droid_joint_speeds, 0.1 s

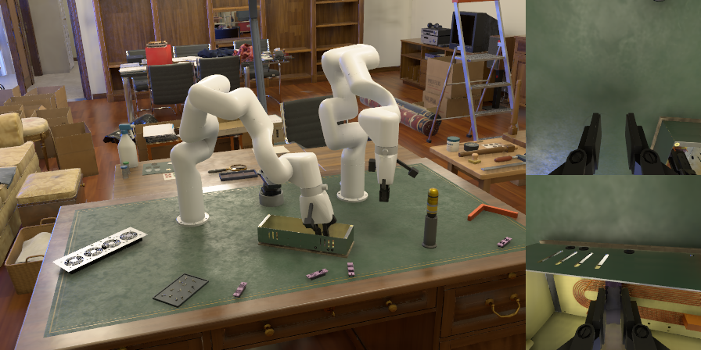R joints 41 22 7 125 -6 21 87, 415 71 48, 13 16 -98, -56 -80 -21, 15. L joints -12 -24 16 153 8 50 56, 380 311 148, 0 0 -100, 86 -51 0, 26. Camera 1867 -446 856, -91 20 -36, 24 97 -5

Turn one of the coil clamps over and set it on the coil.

[0.00, 0.00, 0.00, 0.00, 0.00, 0.00, 0.00, 0.67, 0.00, 0.00, 0.00, 0.00, 0.00, 0.00, 0.00, 0.71]
